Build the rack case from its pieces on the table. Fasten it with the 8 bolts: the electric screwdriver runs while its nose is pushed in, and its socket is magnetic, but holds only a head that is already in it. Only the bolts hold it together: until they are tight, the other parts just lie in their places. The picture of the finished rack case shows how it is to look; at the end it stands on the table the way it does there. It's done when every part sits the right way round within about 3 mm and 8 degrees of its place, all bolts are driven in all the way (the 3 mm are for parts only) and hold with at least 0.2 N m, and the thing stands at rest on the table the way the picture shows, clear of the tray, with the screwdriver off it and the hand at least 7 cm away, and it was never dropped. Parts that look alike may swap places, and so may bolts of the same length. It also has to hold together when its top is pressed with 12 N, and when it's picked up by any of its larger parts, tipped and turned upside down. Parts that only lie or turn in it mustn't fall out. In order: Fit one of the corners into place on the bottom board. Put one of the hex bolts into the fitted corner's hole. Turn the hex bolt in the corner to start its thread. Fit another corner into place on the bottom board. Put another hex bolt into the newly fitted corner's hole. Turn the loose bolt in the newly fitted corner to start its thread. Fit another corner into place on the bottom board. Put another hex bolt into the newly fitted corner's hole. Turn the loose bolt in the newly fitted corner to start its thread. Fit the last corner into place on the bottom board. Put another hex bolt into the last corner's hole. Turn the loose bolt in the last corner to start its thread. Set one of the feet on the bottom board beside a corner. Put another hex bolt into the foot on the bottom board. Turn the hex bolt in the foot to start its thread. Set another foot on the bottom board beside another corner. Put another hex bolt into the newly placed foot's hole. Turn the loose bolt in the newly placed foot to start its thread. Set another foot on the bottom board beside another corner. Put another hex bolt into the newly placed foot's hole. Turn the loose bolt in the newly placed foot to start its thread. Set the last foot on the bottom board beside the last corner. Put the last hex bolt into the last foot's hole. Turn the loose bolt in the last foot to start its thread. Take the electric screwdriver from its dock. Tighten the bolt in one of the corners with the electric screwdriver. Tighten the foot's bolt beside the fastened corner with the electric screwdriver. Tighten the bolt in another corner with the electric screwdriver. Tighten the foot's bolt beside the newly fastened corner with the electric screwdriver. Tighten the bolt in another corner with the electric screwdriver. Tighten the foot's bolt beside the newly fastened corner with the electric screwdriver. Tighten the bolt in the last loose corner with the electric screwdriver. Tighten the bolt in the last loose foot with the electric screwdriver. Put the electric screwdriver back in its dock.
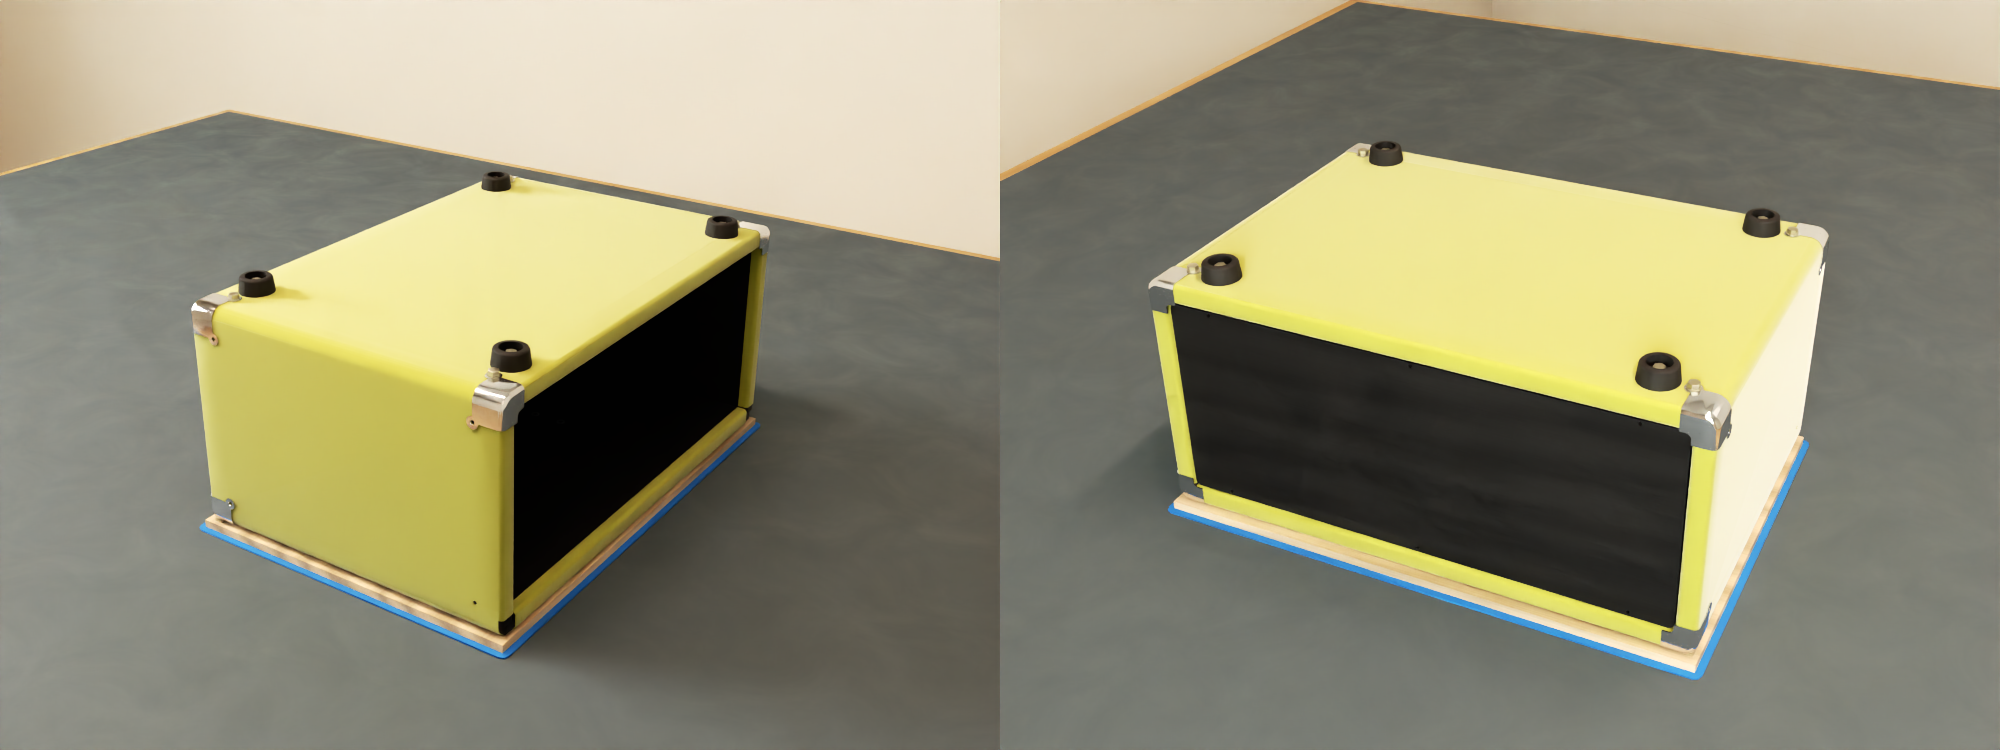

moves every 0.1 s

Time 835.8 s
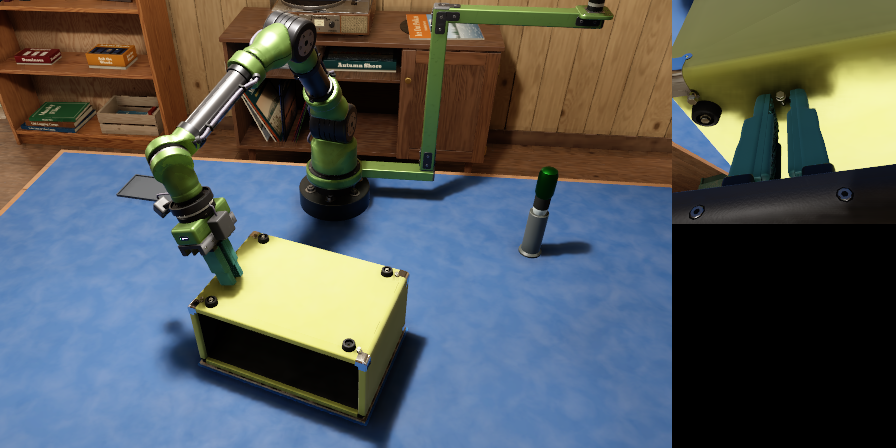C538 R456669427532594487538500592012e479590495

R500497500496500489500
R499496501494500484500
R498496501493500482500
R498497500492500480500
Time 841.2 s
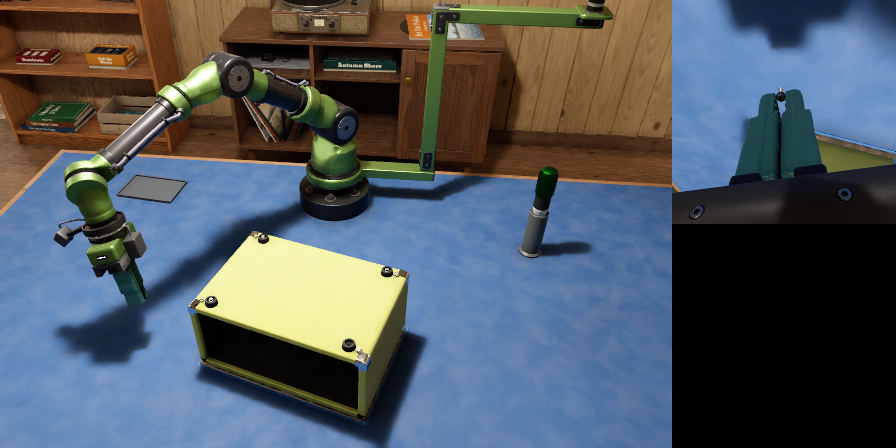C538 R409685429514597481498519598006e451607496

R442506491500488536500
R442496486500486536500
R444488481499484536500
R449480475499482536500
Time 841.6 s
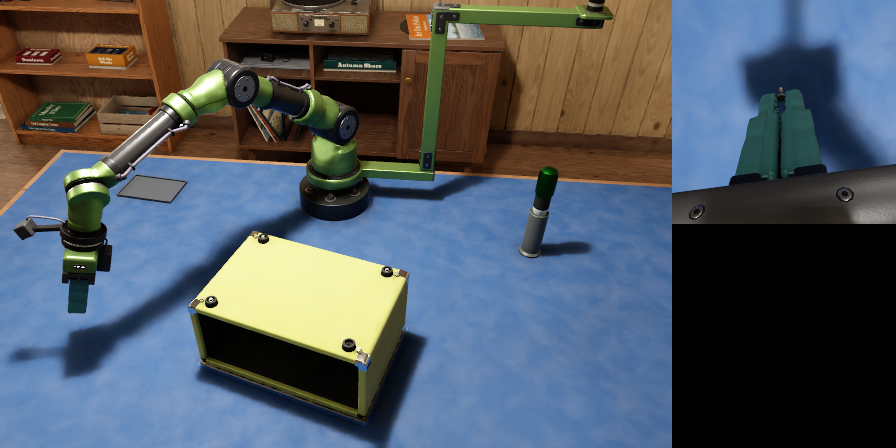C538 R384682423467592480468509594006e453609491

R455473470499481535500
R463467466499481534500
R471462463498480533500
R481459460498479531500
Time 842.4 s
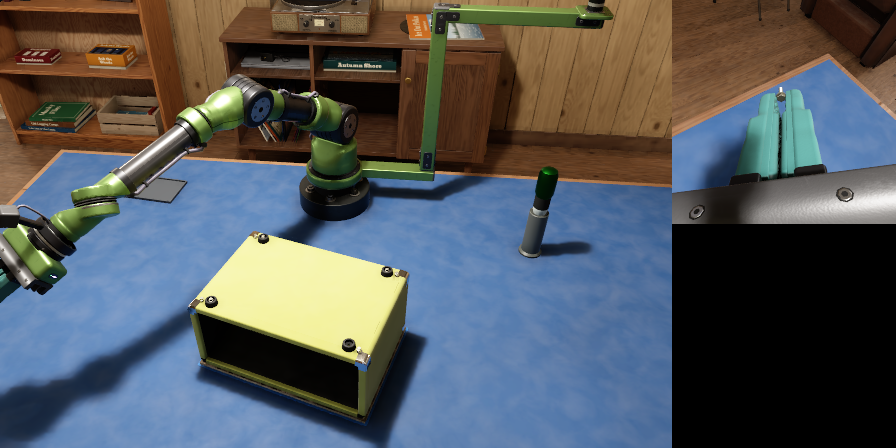C538 R369648390427538443431459560006e460614482

R522462459500479524500
R527464460500479523500
R532467461501480522500
R536471464501480521500e516508487
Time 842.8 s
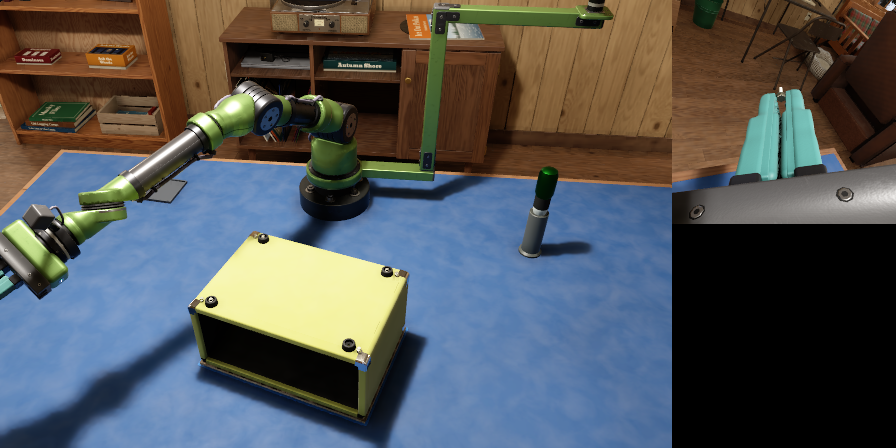C538 R381633373439516422435434538006e464615478

R542475466501480521500
R547479469502480520500
R549481472502480520500
R551485476503480520500
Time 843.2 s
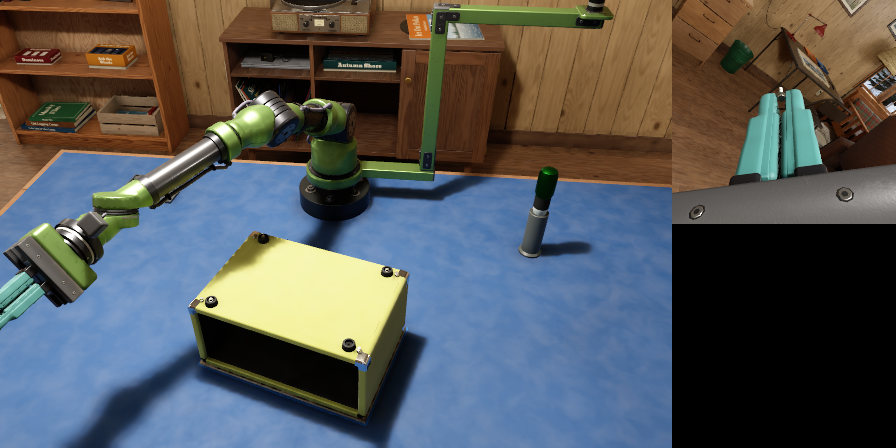C538 R401624360463504407449415516006e472618473

R554488478503480519500
R555491481504480518500
R556494483504480518500
R556497486504480519500
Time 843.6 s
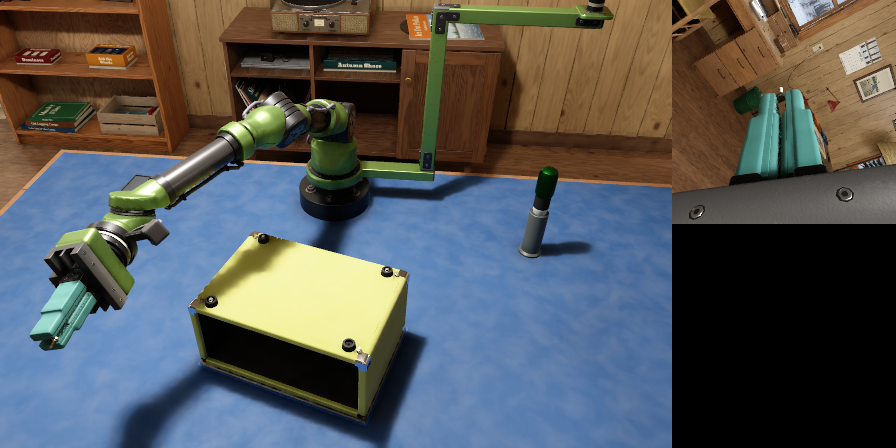C538 R425621351491504400473404499006e475618472

R558501489505479519500
R558505493506479518500
R558508496506479518500
R558513499507479519500
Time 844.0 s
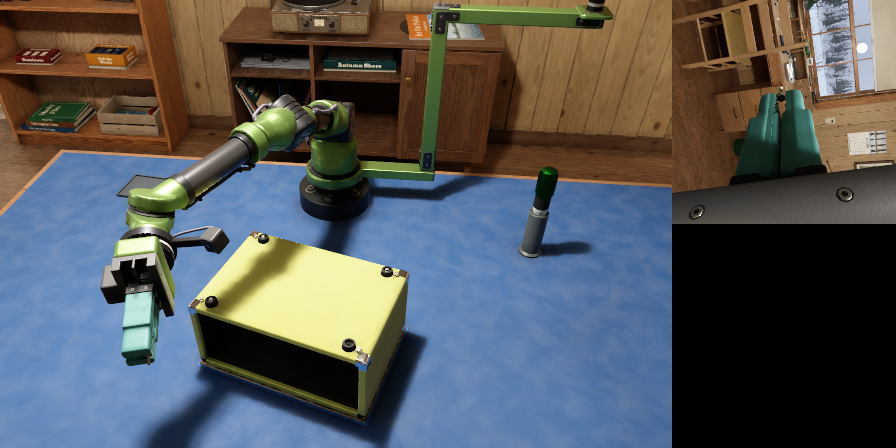C538 R448623348517513402499401487006e479619470

R558518502507480519500
R557521507508479519500
R555522512508479520500
R552525516509478521500
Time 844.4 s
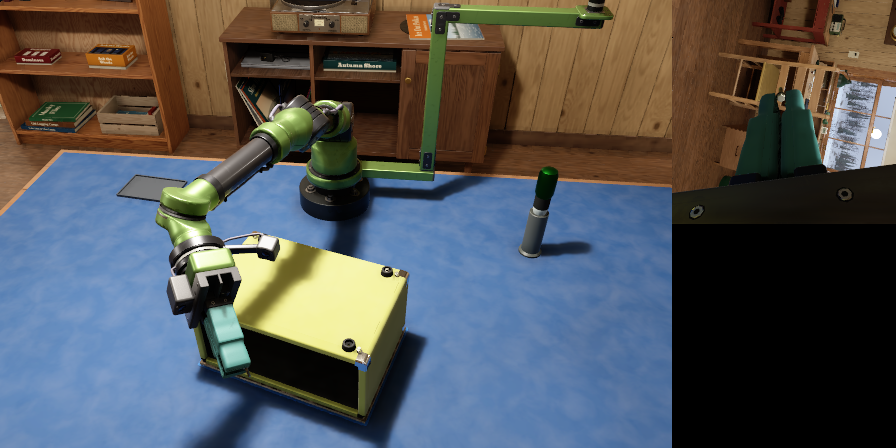C538 R476633351541535416538409481006e485618469

R551527518510478521500
R546529522512477523500
R542531527513477524500
R536533532513477525500
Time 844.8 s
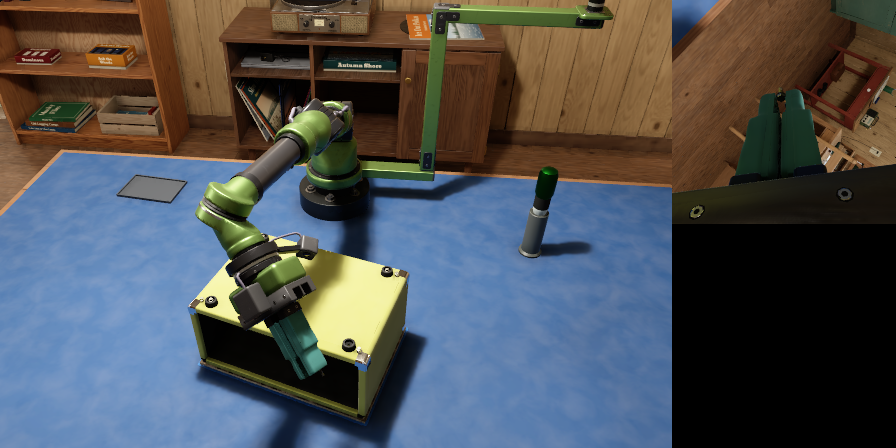C538 R495646361549565441572432485006e491619468

R531532536514476526500
R523529539515477528500
R516527539516478529500
R509522537516480528500
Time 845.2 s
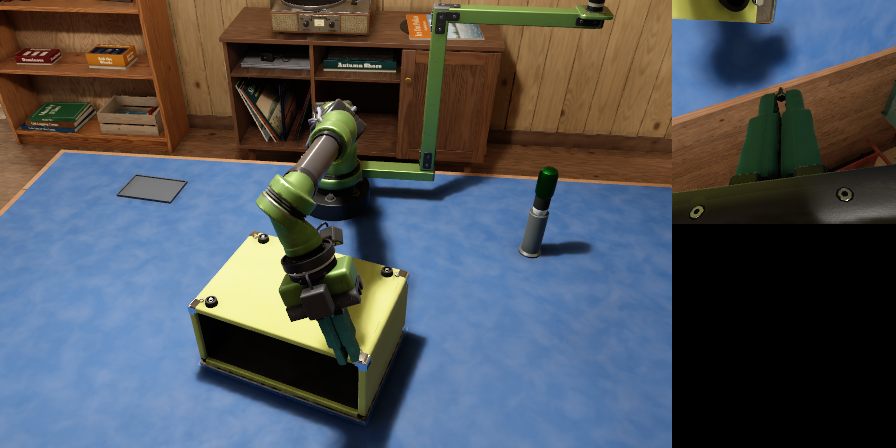C538 R505658377530592474595469502006e500620468

R503518535515482526500
R500513528511486520500
R499511520508491515500
R498509512505495509500
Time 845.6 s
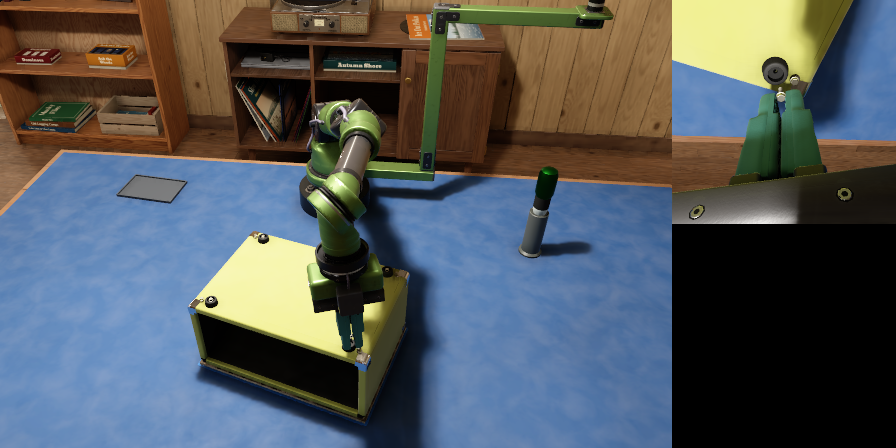C538 R505663388506600492598495518006e509620468

R499506506503497504500
R499503502501499501500
hold
hold
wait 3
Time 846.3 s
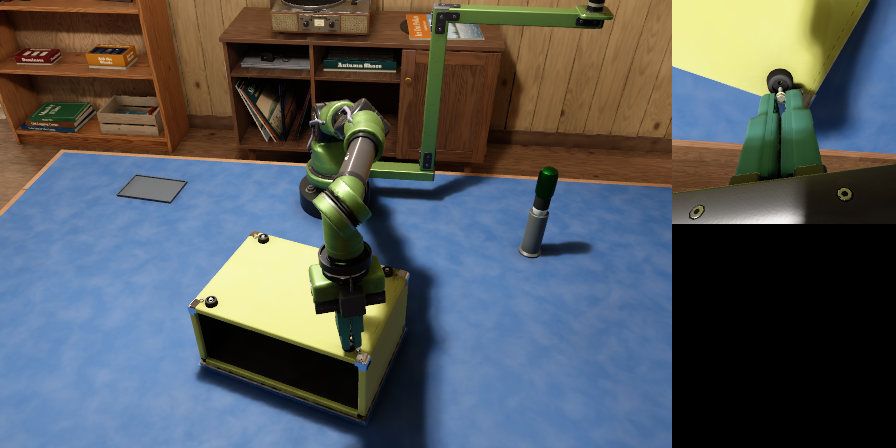C538 R504664389505600494598496519006e511620469

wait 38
R500500500501500500500
hold
R500502500
R500503500
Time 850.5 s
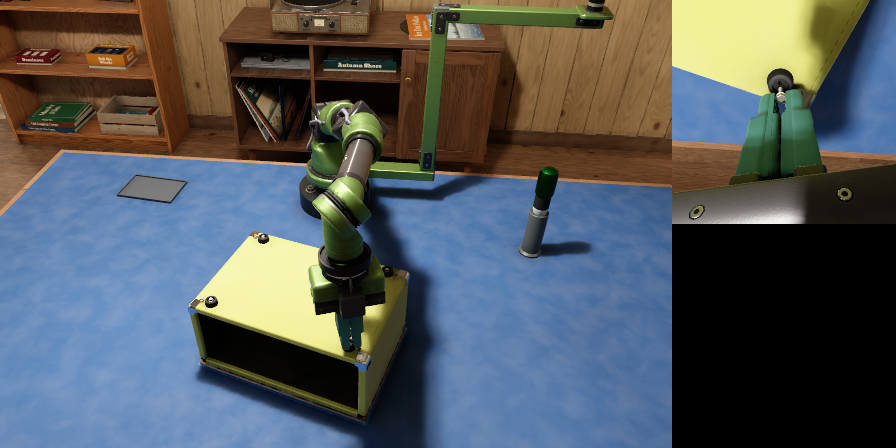C538 R504665388505600495598496519006e510621468

R500503500
R500502500
R500502500
R500503500
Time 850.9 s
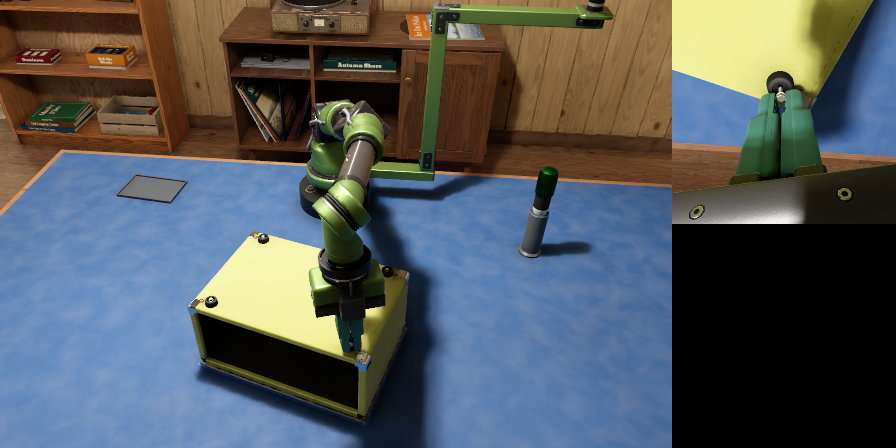C538 R504666388505600495598496519006e510621468

R500504500
R500503500
R500502500
R500502500
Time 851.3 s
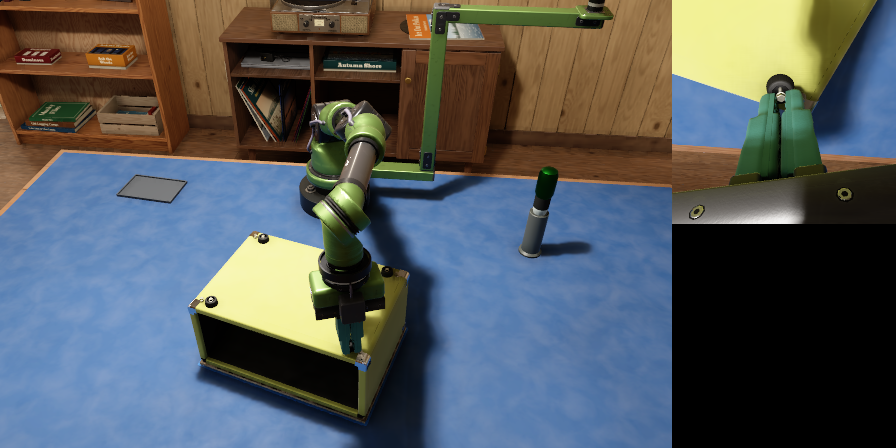C538 R504667388505600495598496519006e511621468

hold
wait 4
R500500500500500500514
R500500500500500500506
hold
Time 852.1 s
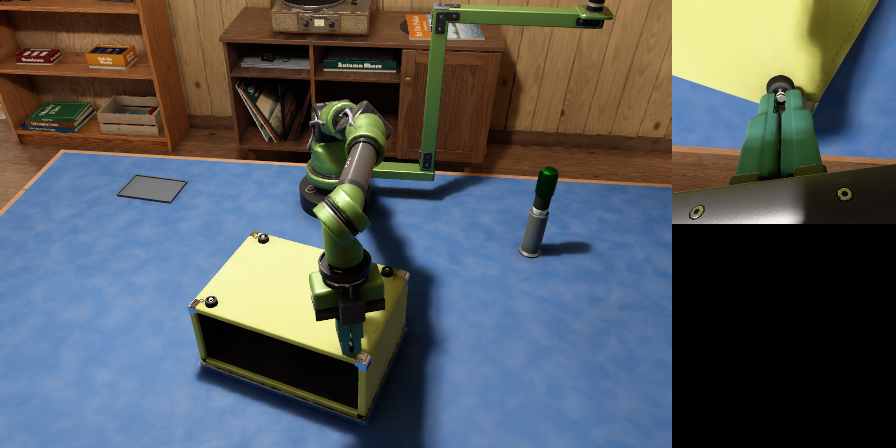C538 R504667388505600495598496519007e511621468

hold
hold
hold
hold
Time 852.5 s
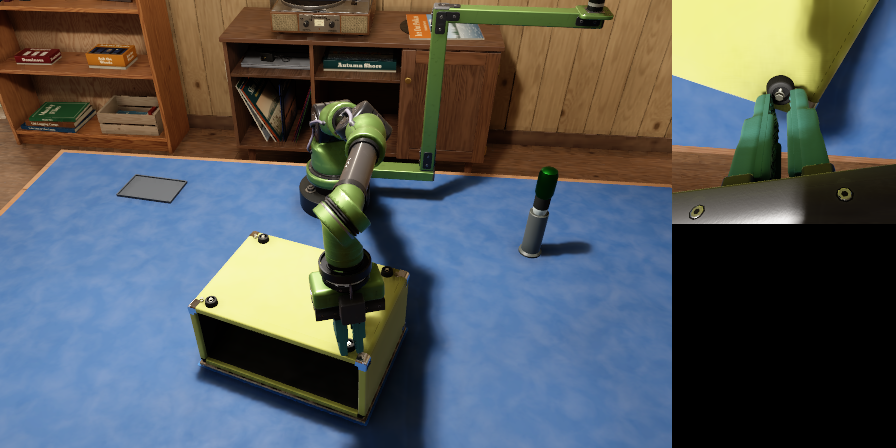C538 R504667388505600495598496519012e511621468

R500498500
R499495500
R499493501
R500491502500500500508
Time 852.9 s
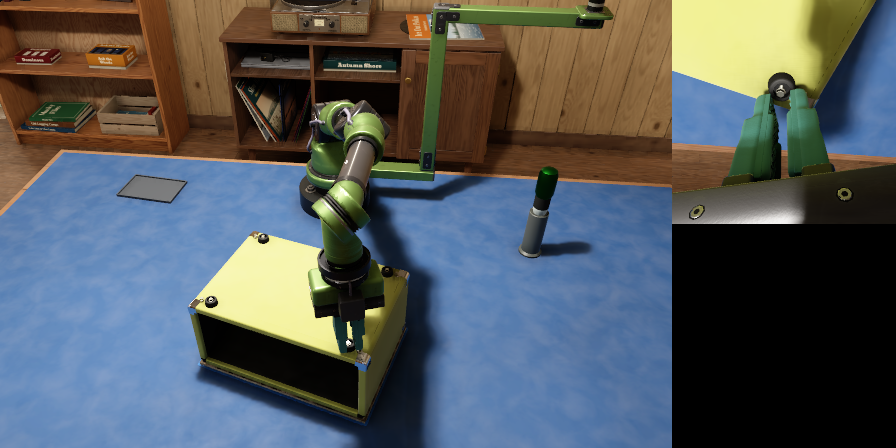C538 R504666389505600495598496519012e510621468

R499489503
R498486504
R498490503
R499496501
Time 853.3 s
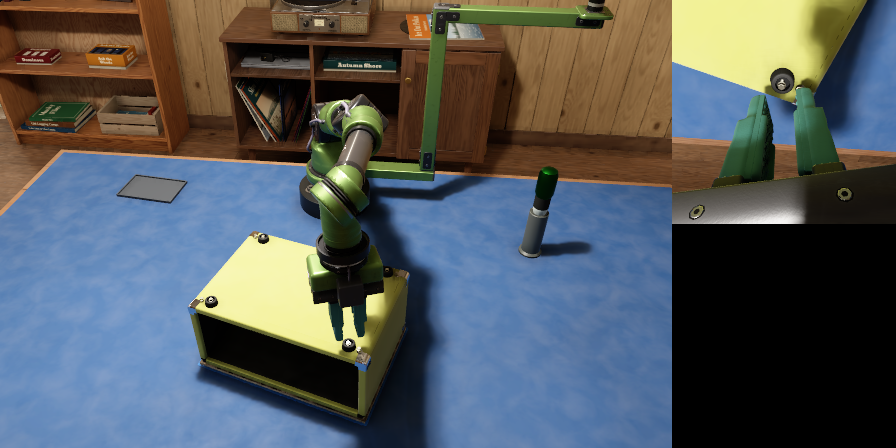C538 R504661390505600495598496519020e510618469

hold
hold
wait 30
R500500500501500500480
R500503501503499502500
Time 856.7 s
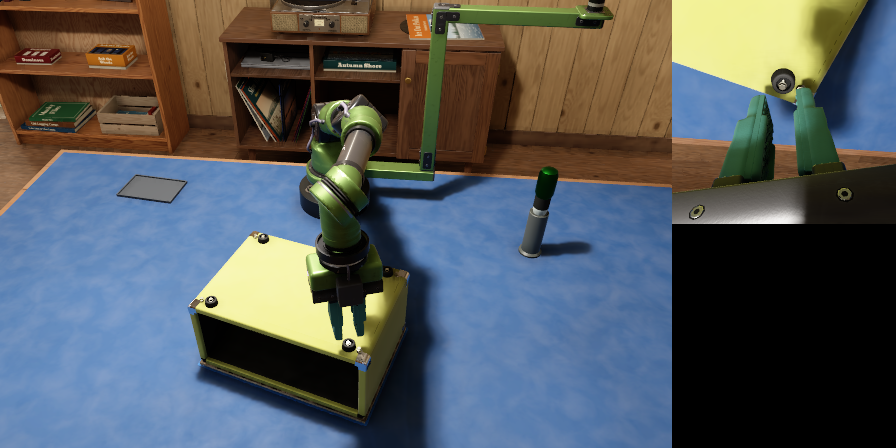C538 R504661390505600495598496519020e509619469

R500506502505498505500
R500507502504498504500
R500507502502498501500
R500508502500497500500
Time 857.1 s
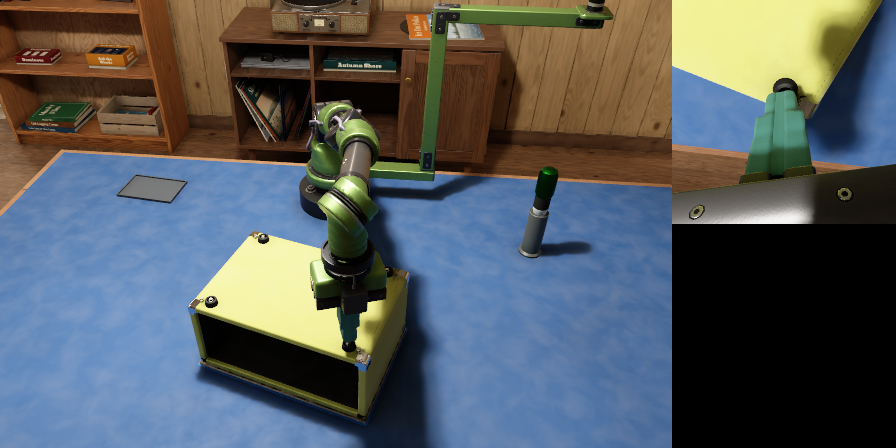C538 R504663391500600501598499522000e507623467

R500507501
R500506500500499500500
R500505500
R500504500
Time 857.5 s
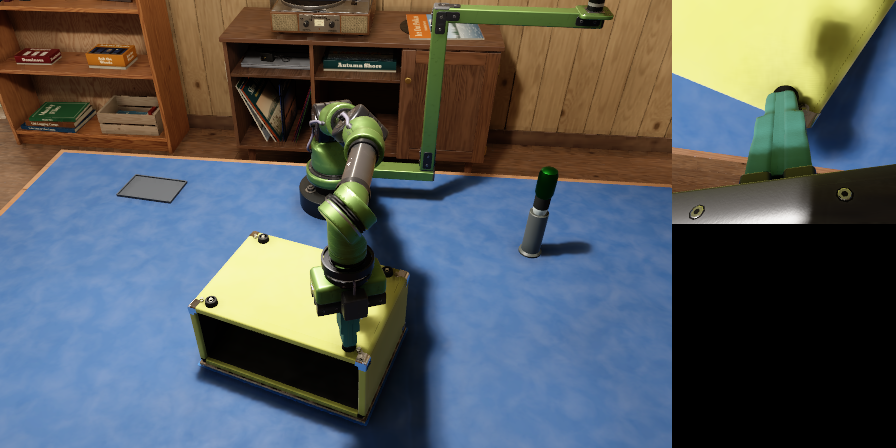C538 R504666391500600501597500524000e510622468

R500503500
R500502500
R500502500500502500500
R500502500500519500500
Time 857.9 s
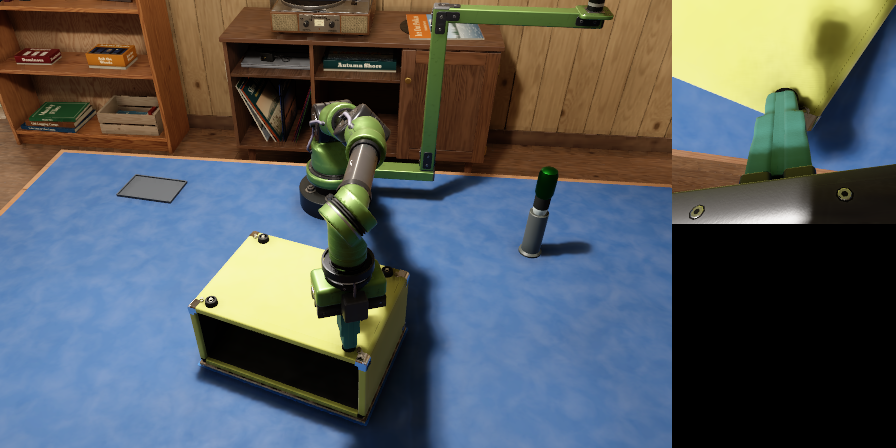C538 R504667391500600501597500523000e511622468

R501502500500539500500
R501502500500549500500
R500503500500551500500
R500503499501552500500
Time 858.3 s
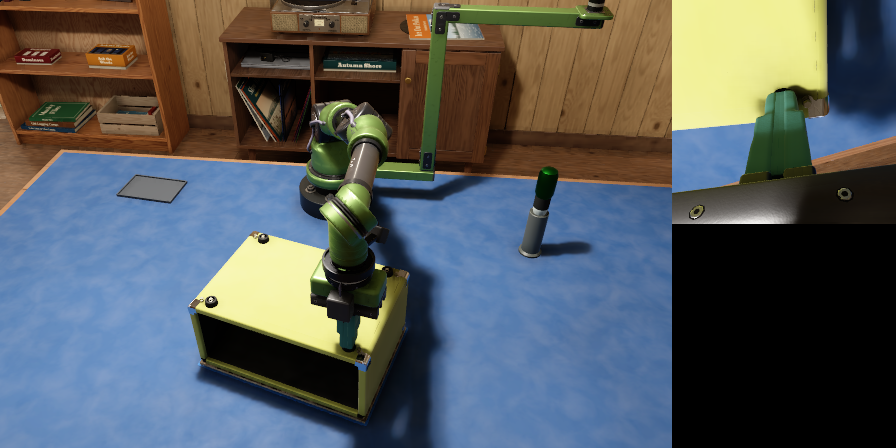C538 R504667391500600500591500459000e512622468

R500503500501552500500
R500503500500552500500
R500502500500552500500
R499502500501551500500
